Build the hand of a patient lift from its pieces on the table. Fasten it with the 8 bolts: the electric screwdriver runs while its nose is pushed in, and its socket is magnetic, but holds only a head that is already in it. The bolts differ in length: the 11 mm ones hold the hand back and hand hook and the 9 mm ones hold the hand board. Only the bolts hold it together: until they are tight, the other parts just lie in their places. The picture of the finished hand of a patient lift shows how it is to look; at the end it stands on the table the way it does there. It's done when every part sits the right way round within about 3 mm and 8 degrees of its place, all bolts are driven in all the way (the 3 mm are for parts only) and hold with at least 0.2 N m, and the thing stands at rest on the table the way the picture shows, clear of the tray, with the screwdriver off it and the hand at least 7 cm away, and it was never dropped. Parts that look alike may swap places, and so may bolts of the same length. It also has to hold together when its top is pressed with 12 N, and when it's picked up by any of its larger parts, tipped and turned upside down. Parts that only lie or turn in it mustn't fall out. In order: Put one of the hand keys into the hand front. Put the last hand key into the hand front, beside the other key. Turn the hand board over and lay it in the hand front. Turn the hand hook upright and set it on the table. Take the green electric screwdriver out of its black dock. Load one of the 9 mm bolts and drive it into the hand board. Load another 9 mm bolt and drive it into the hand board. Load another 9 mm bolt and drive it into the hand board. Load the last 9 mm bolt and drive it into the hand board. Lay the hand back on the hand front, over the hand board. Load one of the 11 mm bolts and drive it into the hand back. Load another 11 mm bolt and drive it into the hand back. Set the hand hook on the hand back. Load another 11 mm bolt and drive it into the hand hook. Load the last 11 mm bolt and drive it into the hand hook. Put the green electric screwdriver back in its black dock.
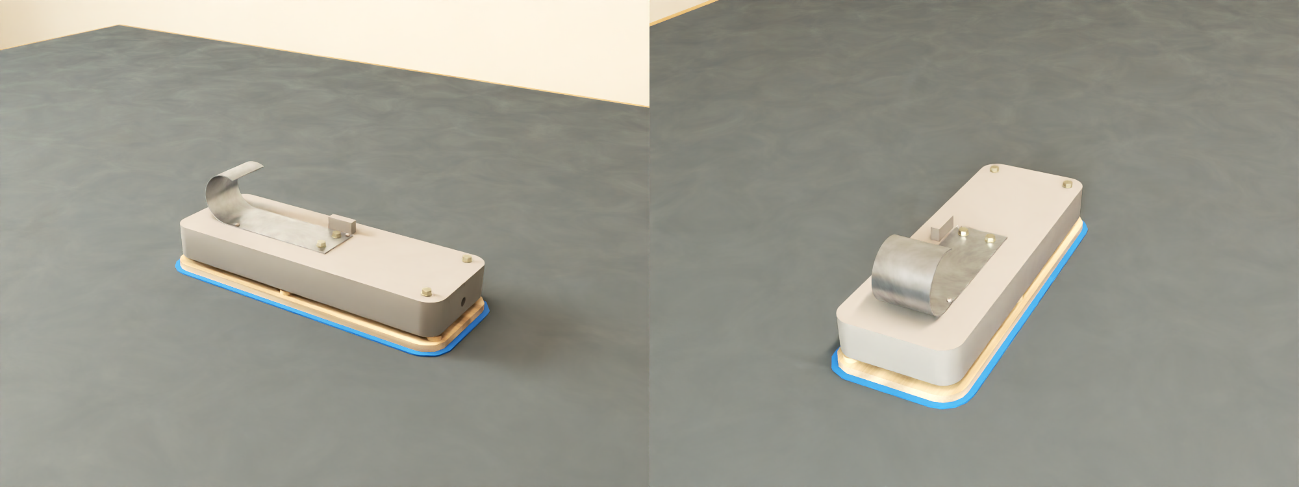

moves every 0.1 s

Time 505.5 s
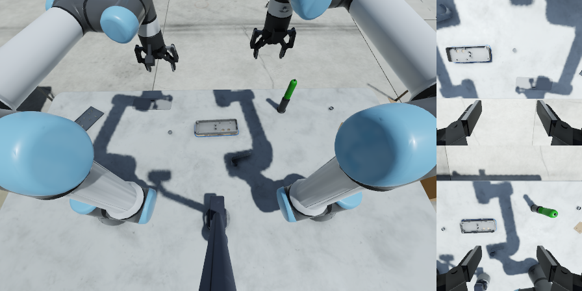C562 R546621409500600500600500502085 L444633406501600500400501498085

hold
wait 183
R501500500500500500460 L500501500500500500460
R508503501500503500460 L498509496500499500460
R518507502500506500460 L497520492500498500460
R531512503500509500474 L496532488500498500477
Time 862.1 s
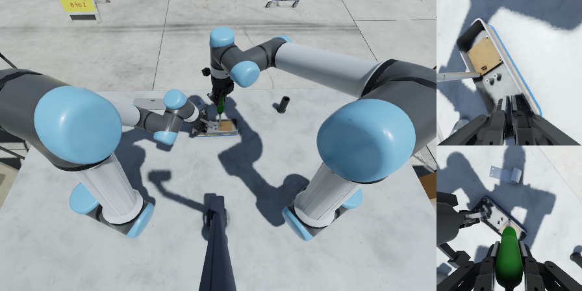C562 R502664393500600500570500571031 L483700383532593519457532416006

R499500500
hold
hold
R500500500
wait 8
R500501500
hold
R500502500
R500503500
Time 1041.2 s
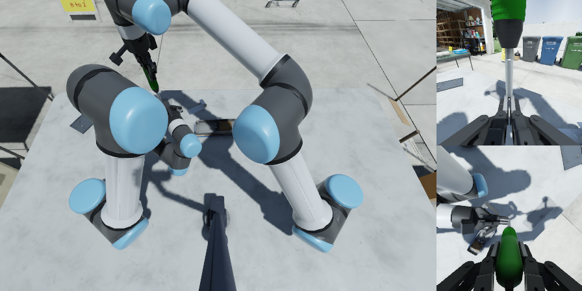C562 R437627393500600500440500580031 L438669391448524582585500553002

R499499500500532500500
R499499500500532500500
R500499500500532500500
R500499500501531500500 L500500500
R500500500500511500500
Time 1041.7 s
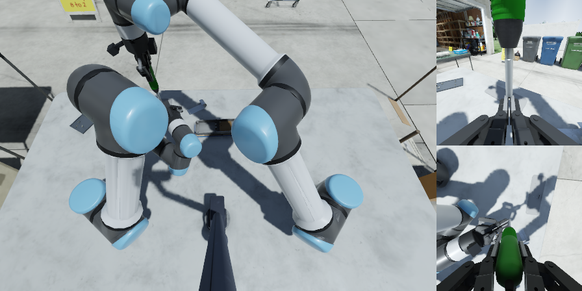C562 R436627393501600500496500600031 L438669391448523582585500553002

R500500500500482500500
R500499500500464500500
R500499500501460500500
R500498501500471500500
R500498501500489500500
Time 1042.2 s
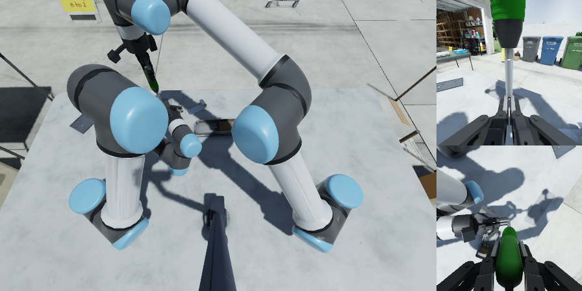C562 R436627393501600500448500585031 L438669391448523582585500553002

hold
R500498500501500500500
hold
hold
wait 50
L500500500500500500514
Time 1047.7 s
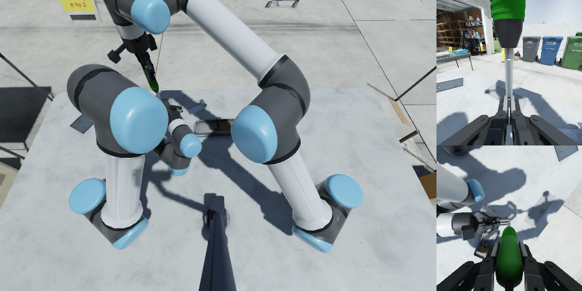C562 R436627393501600500447500585031 L438669391448523582585500553002

L500501500
hold
L500500500500500500488
hold
hold
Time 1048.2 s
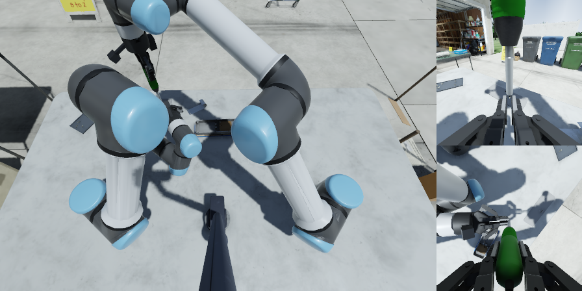C562 R436626393501600501447500585031 L438669391448523582585500553006

R500499500
R500497500
R500494500
R500491500
R500490500
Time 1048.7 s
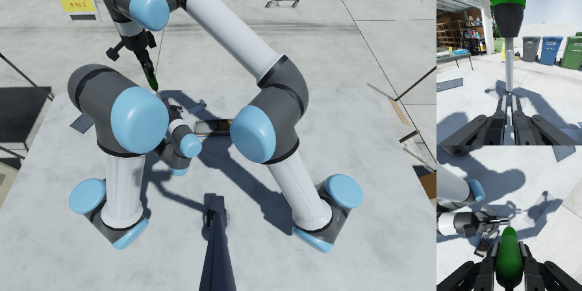C562 R436624393501600501447500585031 L438669391448523582585500553006

R504491502500502500500 L503498495
R510493505499505500500 L508495488
R522497508499511500500 L514496484500500494500
R537505510500518500500 L519500485501501485500
R545512507500522500500 L521506490501500476500
